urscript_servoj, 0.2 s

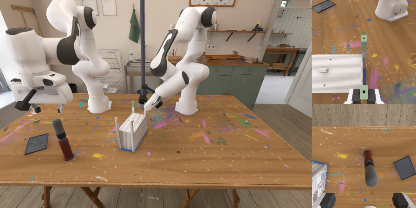R joints 4 2 0 121 0 57 5, 607 -315 303, 0 0 -100, 0 -100 0, 80. L joints 44 -9 -8 157 78 44 -136, 335 54 192, -21 -72 -67, -96 28 0, 9. Camera 1107 108 591, -89 0 -45, -1 100 1
servoj([0.0773, 0.0307, 0.0033, 2.1073, -0.0004, 1.0034, 0.0808]) # right
rq_move(0) # right
servoj([0.7704, -0.1558, -0.1383, 2.7386, 1.3689, 0.7756, -2.3665]) # left
rq_move(227) # left

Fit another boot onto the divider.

servoj([0.7724, -0.1323, -0.1382, 2.7351, 1.3921, 0.7725, -2.3941]) # left
rq_move(254) # left
